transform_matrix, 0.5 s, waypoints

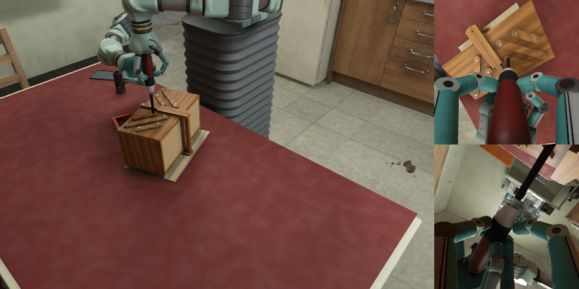R 577 134 302, 4 99 -10, -100 4 -1, 29, tips 0 -31 143, 15 10 139, -16 11 140. L 584 142 316, 0 2 -100, 95 31 1, 25, tips 0 22 132, 18 -10 132, -17 -9 131. Base. Camera 1199 1000 835, -58 -54 -61, -67 74 -1
right matrix: 0.006 -0.999 0.039 0.577 -0.098 0.039 0.994 0.134 -0.995 -0.009 -0.098 0.302; gripper: 0.029; thumb: 0.000 -0.031 0.143; index: 0.015 0.010 0.139; middle: -0.016 0.011 0.140
left matrix: -0.313 0.950 0.001 0.584 0.950 0.313 0.023 0.142 0.022 0.008 -1.000 0.316; gripper: 0.025; thumb: 0.000 0.022 0.132; index: 0.018 -0.010 0.132; middle: -0.017 -0.009 0.131
base: 0.000 0.000 0.000

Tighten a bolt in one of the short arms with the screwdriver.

right matrix: -0.001 -1.000 0.032 0.573 -0.104 0.031 0.994 0.140 -0.995 -0.003 -0.104 0.300; gripper: 0.000; thumb: 0.000 -0.012 0.137; index: -0.004 -0.002 0.130; middle: 0.004 -0.002 0.131
left matrix: -0.308 0.951 0.000 0.585 0.951 0.308 0.025 0.140 0.024 0.007 -1.000 0.312; gripper: 0.010; thumb: 0.000 0.007 0.121; index: -0.002 0.002 0.115; middle: -0.001 0.001 0.120
